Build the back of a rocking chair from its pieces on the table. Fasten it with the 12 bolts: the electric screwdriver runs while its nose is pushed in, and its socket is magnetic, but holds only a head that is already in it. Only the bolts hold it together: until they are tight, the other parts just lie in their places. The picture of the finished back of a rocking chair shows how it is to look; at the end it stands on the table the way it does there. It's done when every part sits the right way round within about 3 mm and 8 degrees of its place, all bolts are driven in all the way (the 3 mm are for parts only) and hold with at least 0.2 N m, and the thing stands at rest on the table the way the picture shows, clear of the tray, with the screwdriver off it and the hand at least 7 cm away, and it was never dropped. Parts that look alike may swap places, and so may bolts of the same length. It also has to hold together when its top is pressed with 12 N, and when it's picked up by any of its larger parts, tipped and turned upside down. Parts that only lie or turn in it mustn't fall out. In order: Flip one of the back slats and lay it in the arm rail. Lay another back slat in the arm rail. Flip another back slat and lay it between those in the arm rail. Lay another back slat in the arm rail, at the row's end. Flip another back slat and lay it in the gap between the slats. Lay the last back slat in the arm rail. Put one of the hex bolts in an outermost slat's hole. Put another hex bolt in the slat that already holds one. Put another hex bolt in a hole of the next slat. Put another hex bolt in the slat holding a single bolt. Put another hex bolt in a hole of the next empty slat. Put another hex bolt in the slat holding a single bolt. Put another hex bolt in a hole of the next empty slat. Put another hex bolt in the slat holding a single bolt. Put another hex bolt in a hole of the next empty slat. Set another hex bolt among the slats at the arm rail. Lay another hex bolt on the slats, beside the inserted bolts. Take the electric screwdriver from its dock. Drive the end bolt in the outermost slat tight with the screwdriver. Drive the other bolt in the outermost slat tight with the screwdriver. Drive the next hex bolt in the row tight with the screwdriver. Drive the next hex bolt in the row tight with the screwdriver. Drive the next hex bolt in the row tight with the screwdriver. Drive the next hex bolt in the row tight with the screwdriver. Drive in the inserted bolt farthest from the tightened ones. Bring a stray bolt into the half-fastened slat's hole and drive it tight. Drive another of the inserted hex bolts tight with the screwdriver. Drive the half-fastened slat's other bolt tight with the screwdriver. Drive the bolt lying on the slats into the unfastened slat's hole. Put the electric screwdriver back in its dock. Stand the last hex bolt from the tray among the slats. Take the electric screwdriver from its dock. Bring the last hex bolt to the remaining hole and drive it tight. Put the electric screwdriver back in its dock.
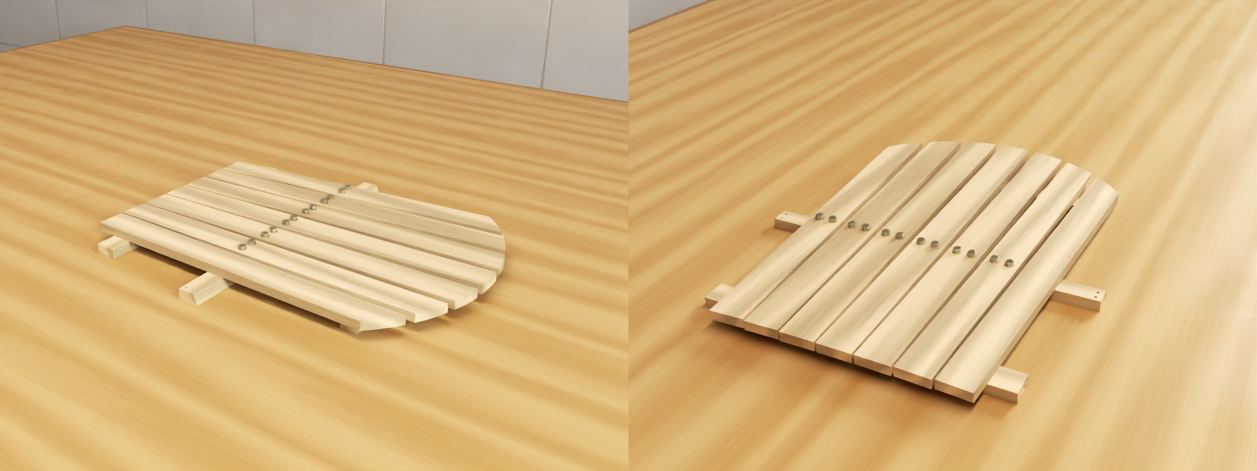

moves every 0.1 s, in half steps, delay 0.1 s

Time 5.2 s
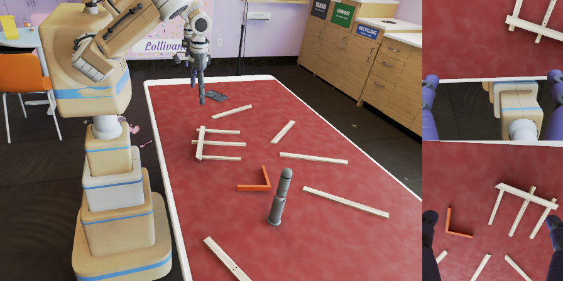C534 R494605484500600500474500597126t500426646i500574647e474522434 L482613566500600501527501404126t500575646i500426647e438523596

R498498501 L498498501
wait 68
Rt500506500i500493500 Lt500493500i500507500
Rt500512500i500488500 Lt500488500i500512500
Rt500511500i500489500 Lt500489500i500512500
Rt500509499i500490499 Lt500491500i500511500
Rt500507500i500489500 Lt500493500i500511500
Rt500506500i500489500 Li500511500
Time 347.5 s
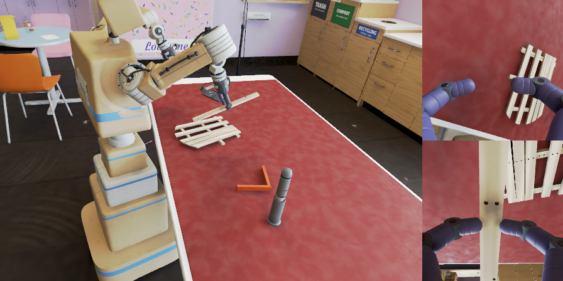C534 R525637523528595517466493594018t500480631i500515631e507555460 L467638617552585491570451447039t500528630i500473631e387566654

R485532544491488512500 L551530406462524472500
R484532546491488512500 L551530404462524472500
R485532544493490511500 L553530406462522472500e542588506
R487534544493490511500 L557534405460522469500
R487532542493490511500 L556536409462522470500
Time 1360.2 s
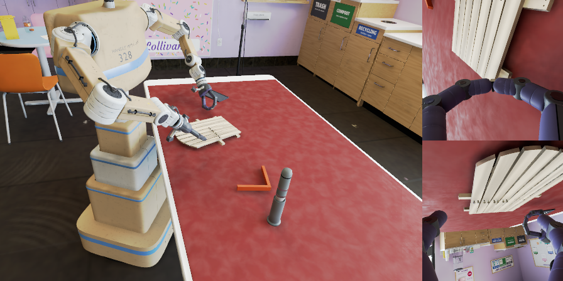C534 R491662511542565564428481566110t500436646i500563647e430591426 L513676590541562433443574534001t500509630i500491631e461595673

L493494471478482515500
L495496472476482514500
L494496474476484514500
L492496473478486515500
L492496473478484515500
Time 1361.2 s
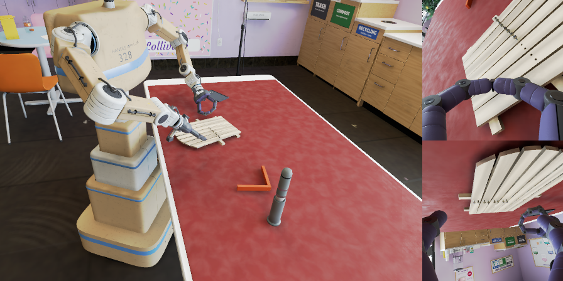C534 R491662511542565564428481566110t500436646i500563647e430591426 L511675575547543423420558484001t500509630i500491631e459607667

L495494472475488516500
L492496473475488516500
L493494471475490516500
L494494474475490518500
L494496474475490518500
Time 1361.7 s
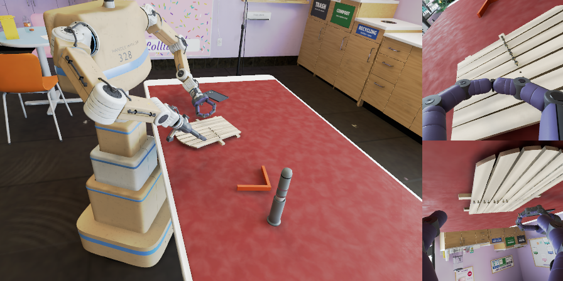C534 R491662511542565564428481566110t500436646i500563647e430591426 L509674568549534420415539464001t500509630i500491631e458613663

L494496474475490516500
L492496473475492516500
L494494474477492517500
L492496473477494517500
L493500478480494515500
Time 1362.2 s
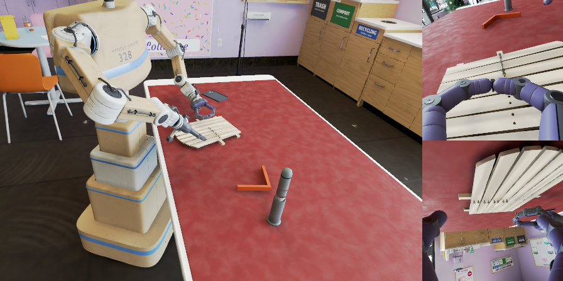C534 R491662511542565564428481566110t500436646i500563647e430591426 L508674561551524417414517452001t500509630i500491631e455620658

L494508484482496512500
L495514488488496507500
L496520493
L497524497500500502500
L498522501
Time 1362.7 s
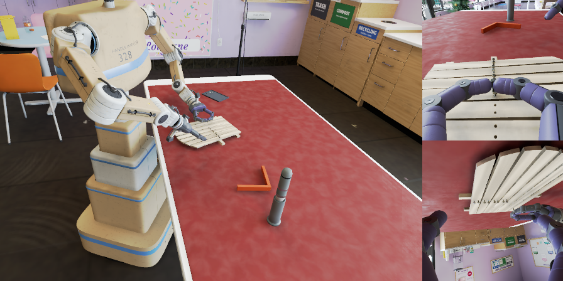C534 R491662511542565564428481566110t500436646i500563647e430591426 L507677556552517417415500447001t500509630i500491631e452626652

L498516501
L498510500
L500506500
hold
hold
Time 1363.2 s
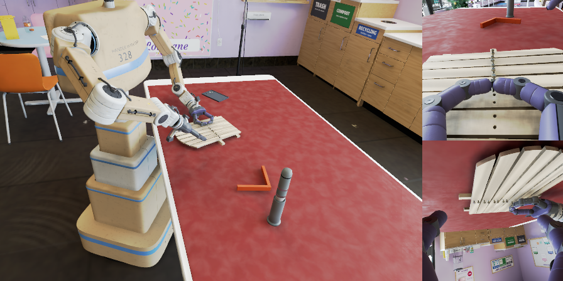C534 R491662511542565564428481566110t500436646i500563647e430591426 L507681556552518416415500447001t500509630i500491631e452627649

hold
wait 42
L496502499
L494504499
hold
hold
